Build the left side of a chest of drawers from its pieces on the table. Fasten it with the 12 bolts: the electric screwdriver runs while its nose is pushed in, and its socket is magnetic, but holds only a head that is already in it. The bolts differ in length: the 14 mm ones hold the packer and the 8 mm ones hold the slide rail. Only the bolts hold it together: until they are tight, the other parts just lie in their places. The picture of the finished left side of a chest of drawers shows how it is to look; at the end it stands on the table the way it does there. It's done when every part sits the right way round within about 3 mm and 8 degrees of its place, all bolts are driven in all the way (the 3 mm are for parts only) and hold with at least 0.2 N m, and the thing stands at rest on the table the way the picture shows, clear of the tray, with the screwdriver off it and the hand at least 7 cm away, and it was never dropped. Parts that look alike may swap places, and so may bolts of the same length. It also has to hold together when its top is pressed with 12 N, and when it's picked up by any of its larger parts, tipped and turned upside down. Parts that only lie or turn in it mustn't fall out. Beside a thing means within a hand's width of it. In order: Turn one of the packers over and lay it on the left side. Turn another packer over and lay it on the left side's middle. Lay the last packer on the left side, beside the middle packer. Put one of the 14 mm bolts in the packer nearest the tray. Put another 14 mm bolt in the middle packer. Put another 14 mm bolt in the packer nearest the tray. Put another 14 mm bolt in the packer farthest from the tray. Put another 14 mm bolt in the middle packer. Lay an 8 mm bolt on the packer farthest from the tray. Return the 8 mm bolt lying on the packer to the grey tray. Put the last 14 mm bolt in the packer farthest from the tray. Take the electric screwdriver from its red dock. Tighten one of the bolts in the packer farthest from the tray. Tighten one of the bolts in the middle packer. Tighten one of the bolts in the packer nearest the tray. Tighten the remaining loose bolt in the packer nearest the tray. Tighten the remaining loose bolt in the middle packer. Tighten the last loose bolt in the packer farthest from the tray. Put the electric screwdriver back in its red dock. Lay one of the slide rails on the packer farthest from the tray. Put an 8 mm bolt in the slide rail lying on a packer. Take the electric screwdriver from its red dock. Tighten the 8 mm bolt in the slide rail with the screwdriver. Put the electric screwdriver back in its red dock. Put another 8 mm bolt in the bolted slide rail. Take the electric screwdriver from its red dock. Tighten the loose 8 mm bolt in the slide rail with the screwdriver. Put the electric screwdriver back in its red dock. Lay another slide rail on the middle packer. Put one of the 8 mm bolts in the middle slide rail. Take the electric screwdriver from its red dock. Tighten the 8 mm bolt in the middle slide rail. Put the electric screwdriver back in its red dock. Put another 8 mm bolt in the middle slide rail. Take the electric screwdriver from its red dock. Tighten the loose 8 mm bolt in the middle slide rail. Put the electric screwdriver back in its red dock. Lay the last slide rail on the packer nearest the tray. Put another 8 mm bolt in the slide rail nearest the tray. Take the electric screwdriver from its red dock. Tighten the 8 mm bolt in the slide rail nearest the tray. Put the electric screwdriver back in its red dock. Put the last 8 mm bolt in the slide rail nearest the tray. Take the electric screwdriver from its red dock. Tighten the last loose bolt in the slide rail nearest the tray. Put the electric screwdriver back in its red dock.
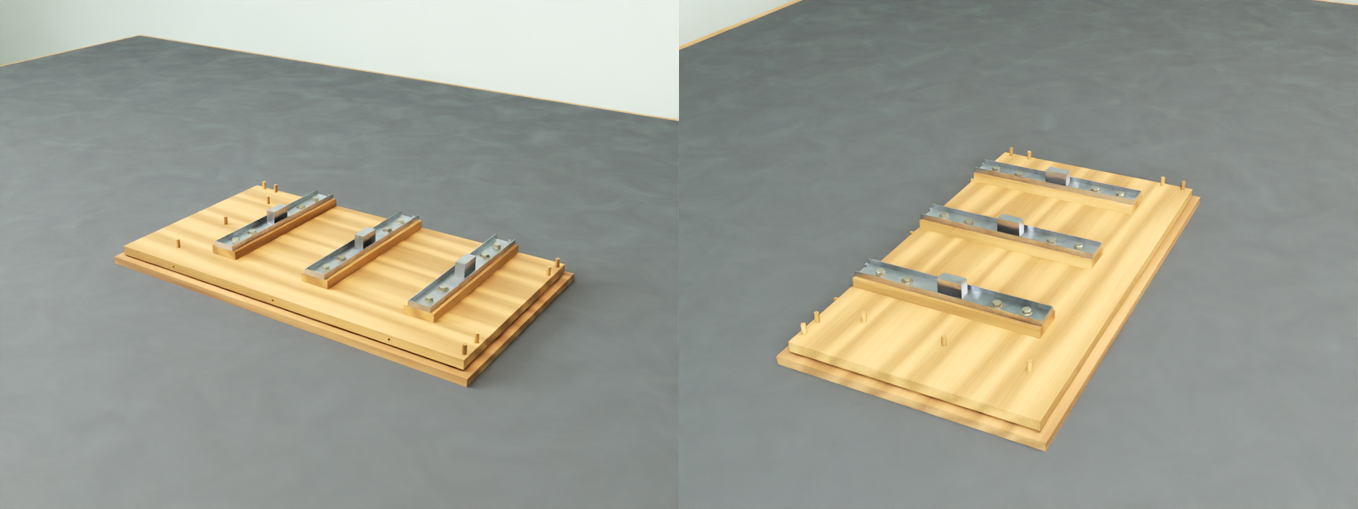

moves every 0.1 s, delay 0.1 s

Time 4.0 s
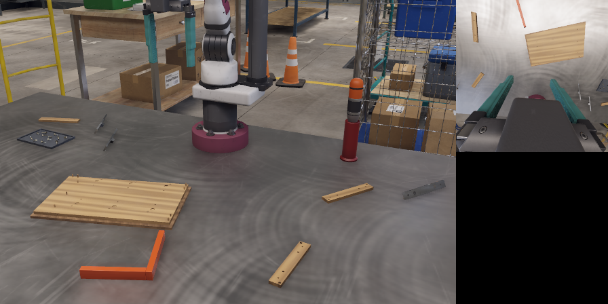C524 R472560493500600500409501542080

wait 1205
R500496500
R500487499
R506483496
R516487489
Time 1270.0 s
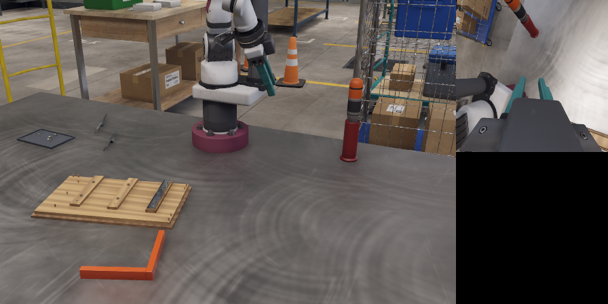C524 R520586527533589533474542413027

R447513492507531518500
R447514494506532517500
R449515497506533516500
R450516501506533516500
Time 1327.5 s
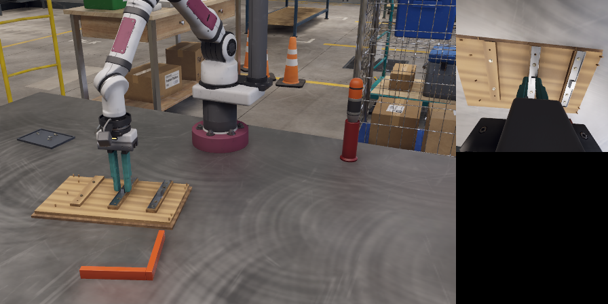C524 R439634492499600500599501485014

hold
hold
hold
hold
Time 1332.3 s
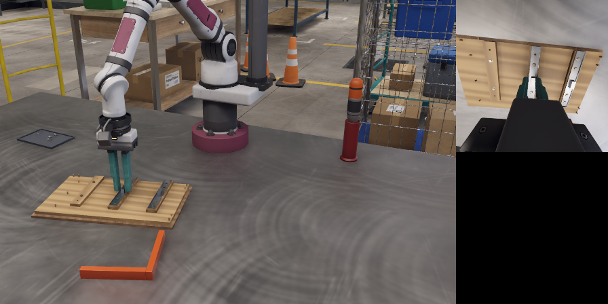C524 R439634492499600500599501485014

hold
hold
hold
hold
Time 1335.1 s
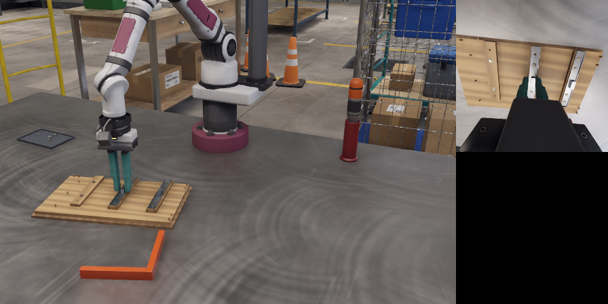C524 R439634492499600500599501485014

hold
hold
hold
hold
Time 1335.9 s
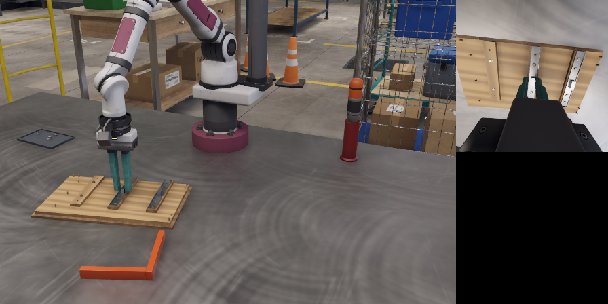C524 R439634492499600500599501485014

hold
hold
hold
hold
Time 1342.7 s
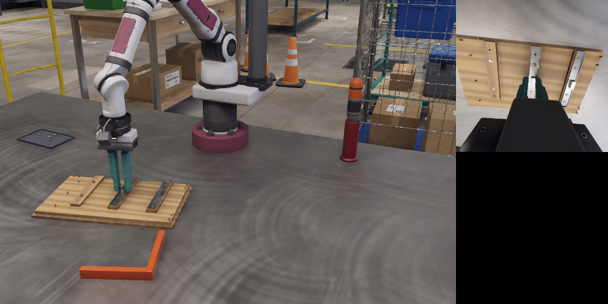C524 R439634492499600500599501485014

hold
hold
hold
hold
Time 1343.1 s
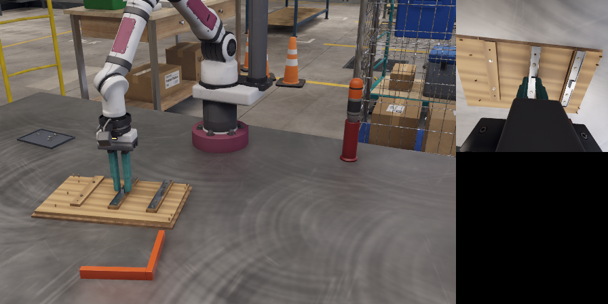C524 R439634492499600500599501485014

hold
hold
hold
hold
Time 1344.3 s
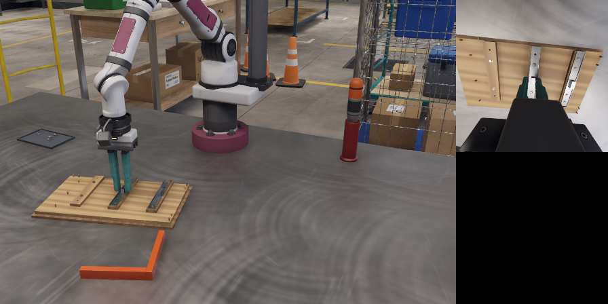C524 R439634492499600500599501485014

hold
hold
hold
hold
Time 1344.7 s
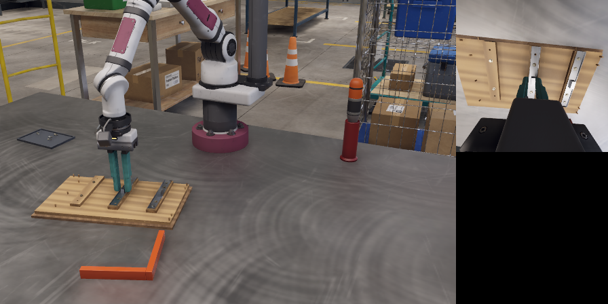C524 R439634492499600500599501485014

hold
hold
hold
hold
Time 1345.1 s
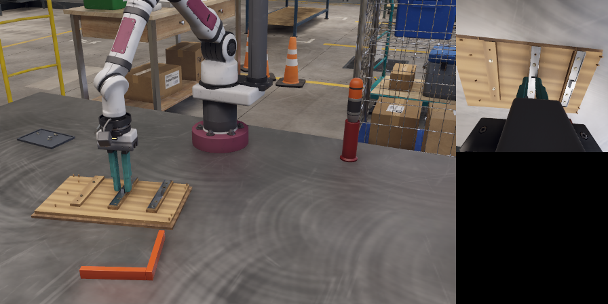C524 R439634492499600500599501485014

hold
hold
hold
hold
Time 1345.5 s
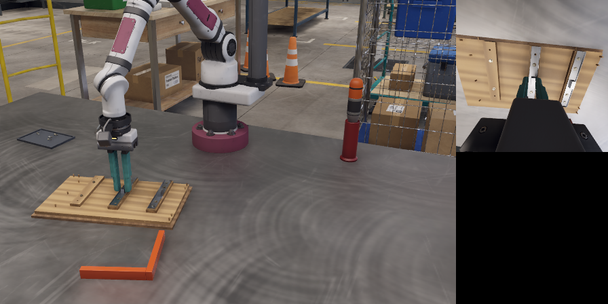C524 R439634492499600500599501485014

hold
hold
hold
hold
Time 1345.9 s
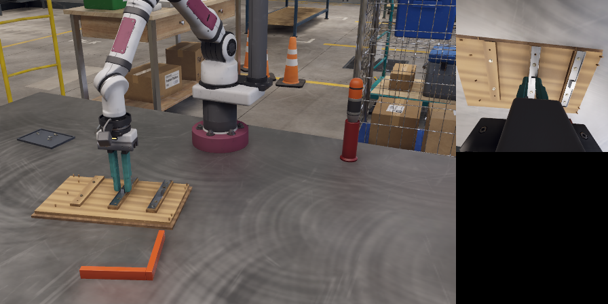C524 R439634492499600500599501485014

hold
hold
hold
hold
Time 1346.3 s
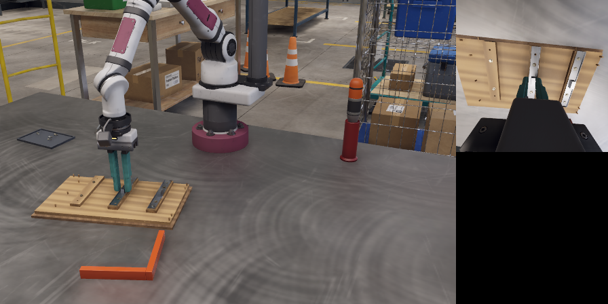C524 R439634492499600500599501485014

hold
hold
hold
hold
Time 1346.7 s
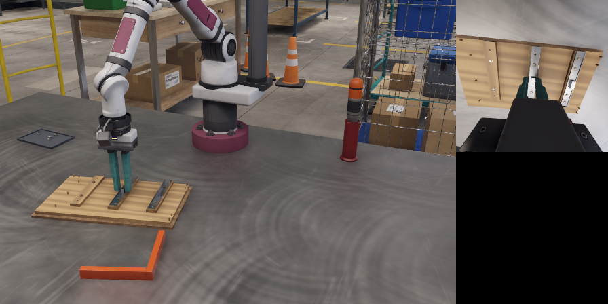C524 R439634492499600500599501485014

hold
hold
hold
hold
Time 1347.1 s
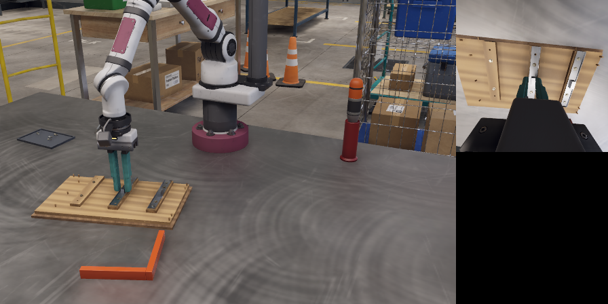C524 R439634492499600500599501485014

hold
hold
hold
hold
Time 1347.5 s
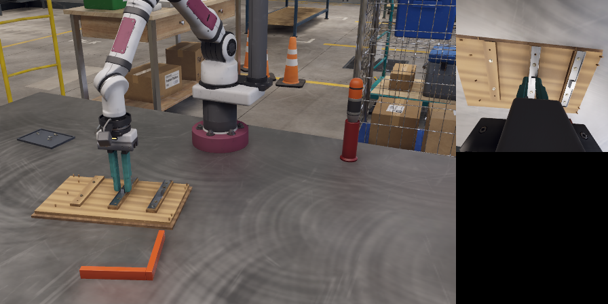C524 R439634492499600500599501485014

hold
hold
hold
hold
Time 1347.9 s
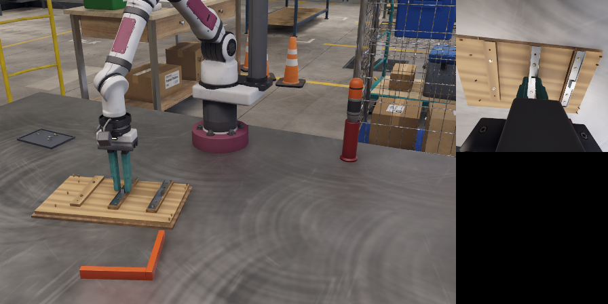C524 R439634492499600500599501485014

hold
hold
hold
hold
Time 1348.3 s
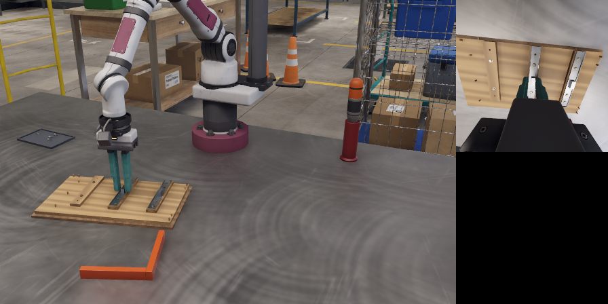C524 R439634492499600500599501485014

hold
hold
hold
hold
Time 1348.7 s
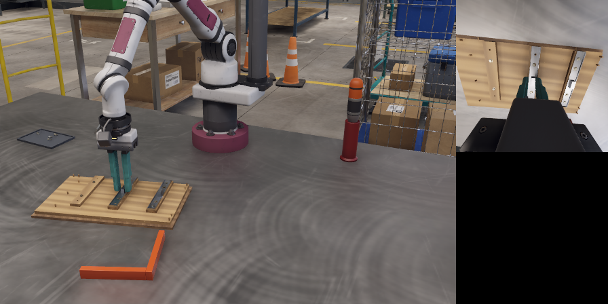C524 R439634492499600500599501485014

hold
hold
hold
hold
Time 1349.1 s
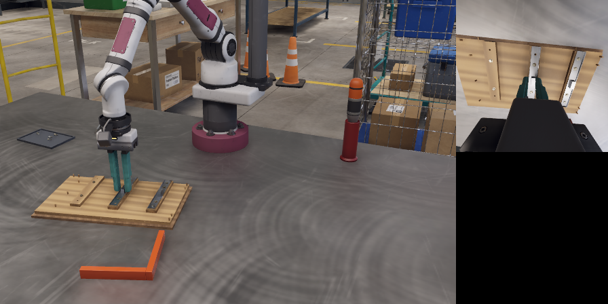C524 R439634492499600500599501485014

hold
hold
hold
hold
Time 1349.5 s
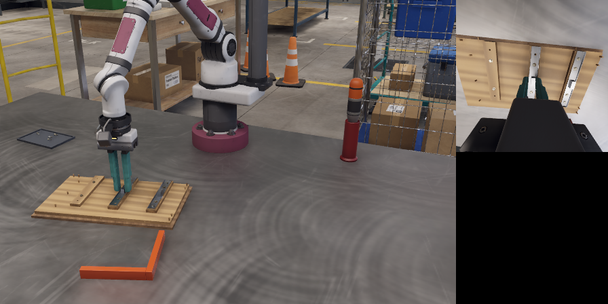C524 R439634492499600500599501485014

hold
hold
hold
hold
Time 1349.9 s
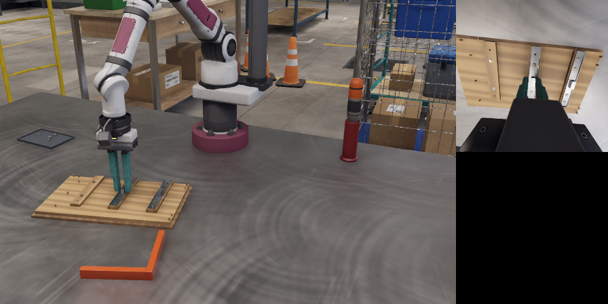C524 R439634492499600500599501485014

hold
hold
hold
hold
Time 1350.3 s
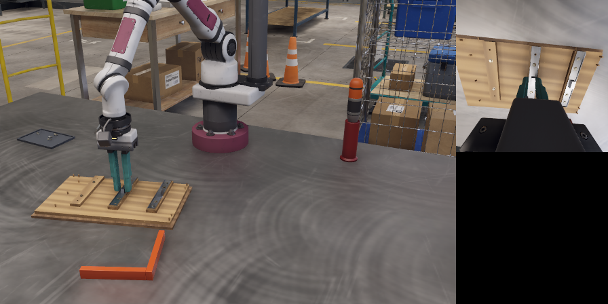C524 R439634492499600500599501485014

hold
hold
hold
hold
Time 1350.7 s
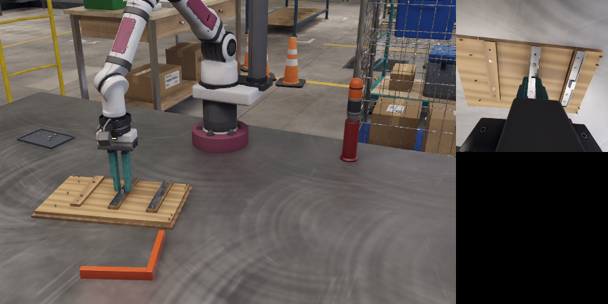C524 R439634492499600500599501485014

hold
hold
hold
hold
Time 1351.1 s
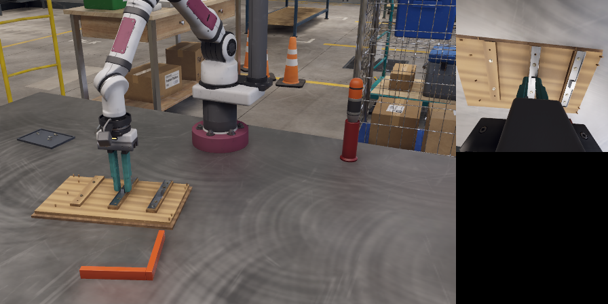C524 R439634492499600500599501485014

hold
hold
hold
hold
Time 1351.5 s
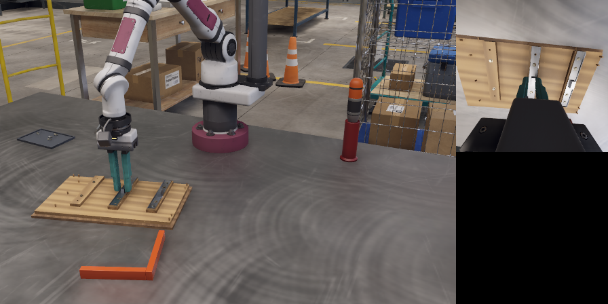C524 R439634492499600500599501485014

hold
hold
hold
hold
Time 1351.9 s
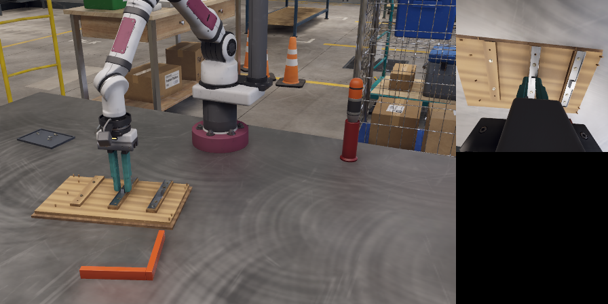C524 R439634492499600500599501485014

hold
hold
hold
hold
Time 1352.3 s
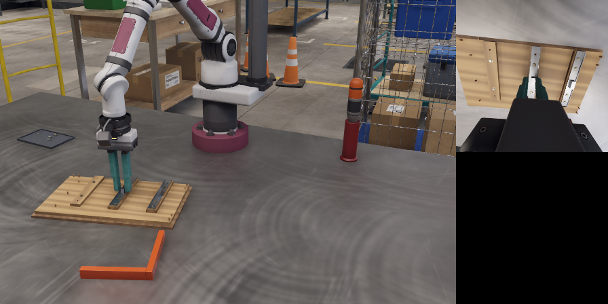C524 R439634492499600500599501485014

hold
R499500499
hold
R500500500
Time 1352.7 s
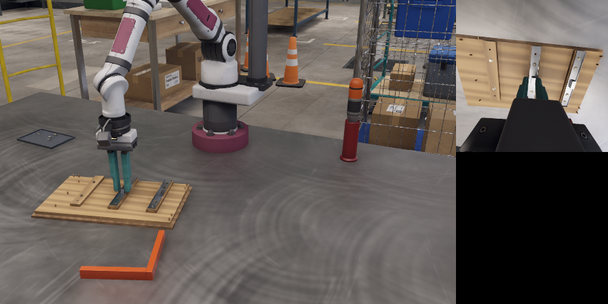C524 R439634492500600500599500485014

hold
hold
hold
hold
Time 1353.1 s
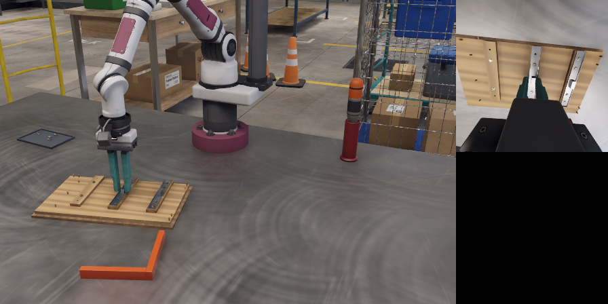C524 R439634492500600500599500485014

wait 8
R500500500500500500495
hold
hold
hold
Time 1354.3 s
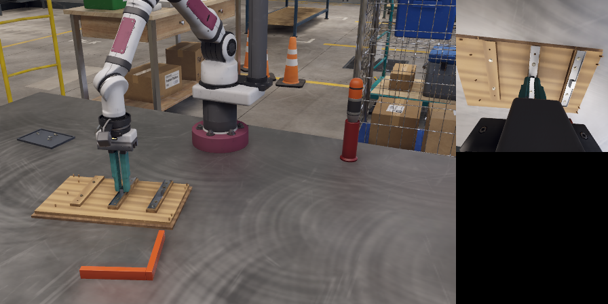C524 R439634492500600500599500485009

hold
hold
hold
hold
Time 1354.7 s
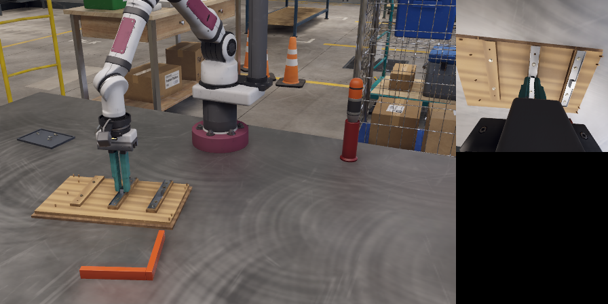C524 R439634492500600500599500485009

hold
hold
hold
hold
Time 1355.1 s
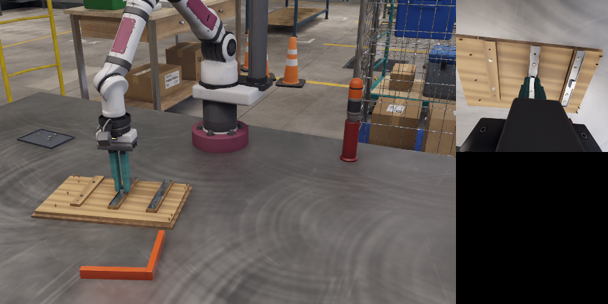C524 R439634492500600500599500485009

hold
hold
hold
hold
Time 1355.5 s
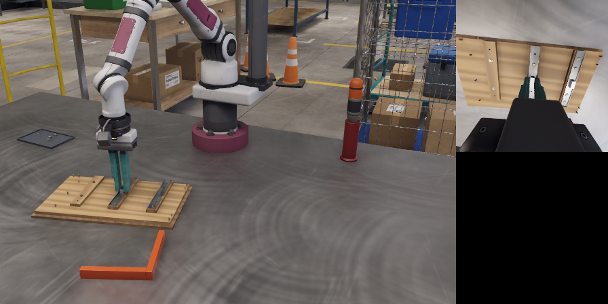C524 R439634492500600500599500485009

hold
hold
hold
hold
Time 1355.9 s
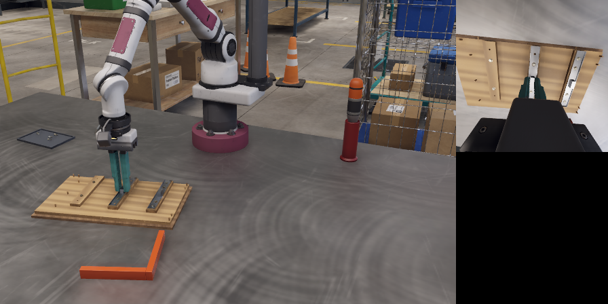C524 R439634492500600500599500485009

hold
hold
hold
hold
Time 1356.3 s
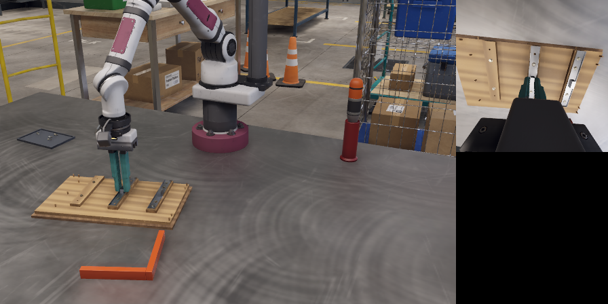C524 R439634492500600500599500485009

hold
hold
hold
hold
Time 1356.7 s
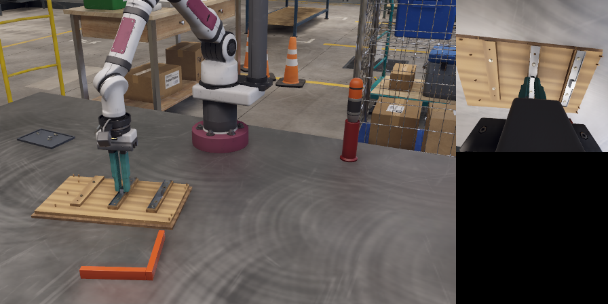C524 R439634492500600500599500485009

hold
hold
hold
hold
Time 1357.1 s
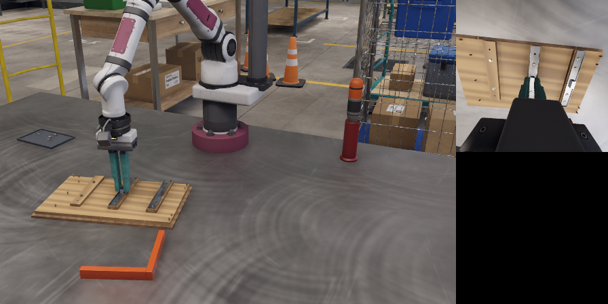C524 R439634492500600500599500485009

hold
hold
hold
hold
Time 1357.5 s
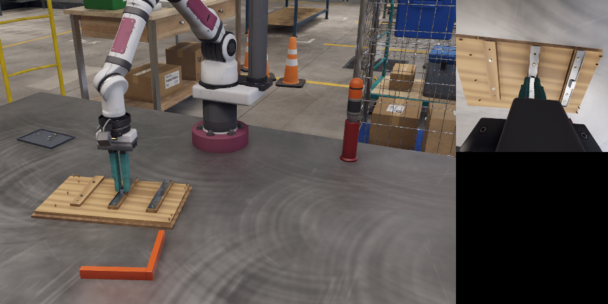C524 R439634492500600500599500485009

hold
hold
hold
hold
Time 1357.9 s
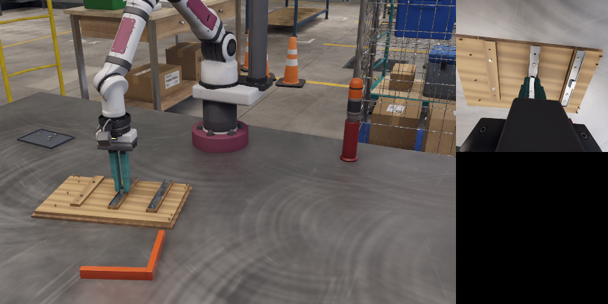C524 R439634492500600500599500485009

hold
hold
hold
hold
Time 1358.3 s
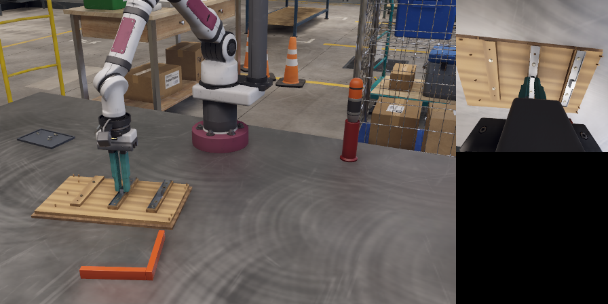C524 R439634492500600500599500485009

hold
hold
hold
hold
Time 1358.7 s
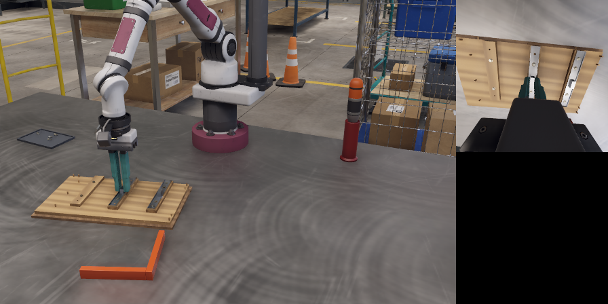C524 R439634492500600500599500485009

hold
hold
hold
hold
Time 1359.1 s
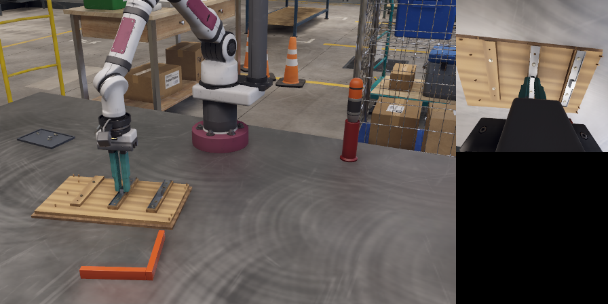C524 R439634492500600500599500485009

hold
hold
hold
hold
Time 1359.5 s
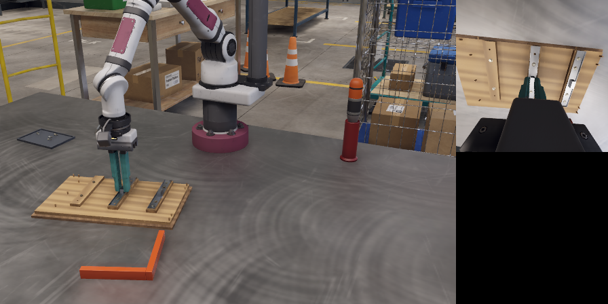C524 R439634492500600500599500485009

hold
hold
hold
hold
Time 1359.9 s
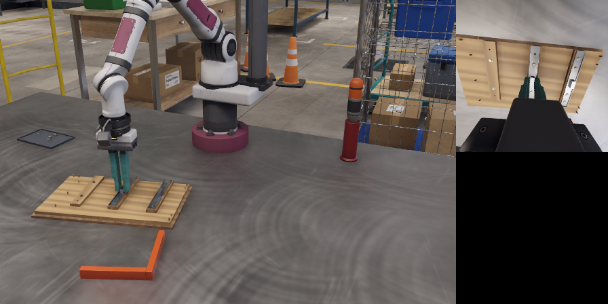C524 R439634492500600500599500485009

hold
hold
hold
hold
